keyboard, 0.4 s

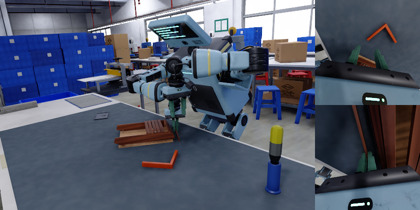R 67 496 1251, 0 100 0, -100 0 -6, 5. L 66 307 956, 0 100 0, -93 1 -37, 42. Base. Camera 513, -2 27 96, 100 8 0

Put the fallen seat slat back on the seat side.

R> r10 x5 L> a3 r1 w3 i1 e4 j1
